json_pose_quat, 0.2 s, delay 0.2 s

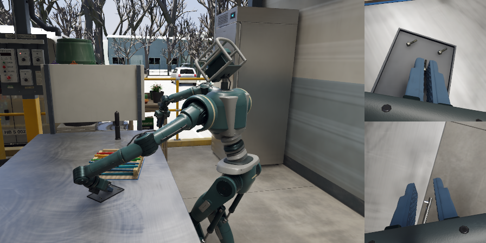R 637 -156 917, 36 -10 -93, -22 -97 1, 24. L 326 551 779, 12 -75 -64, -99 -17 1, 6. Base. Camera -654 1276 1387, 59 -78 -22, -80 -60 1
{"right": {"position": [0.637, -0.156, 0.917], "rotation": [0.028, 0.975, -0.110, 0.189], "gripper": 0.024}, "left": {"position": [0.326, 0.551, 0.779], "rotation": [0.274, 0.693, -0.585, 0.320], "gripper": 0.006}, "base": [0.000, 0.000, 0.000]}

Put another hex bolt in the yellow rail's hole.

{"left": {"position": [0.327, 0.551, 0.801], "rotation": [0.272, 0.692, -0.588, 0.319], "gripper": 0.004}}
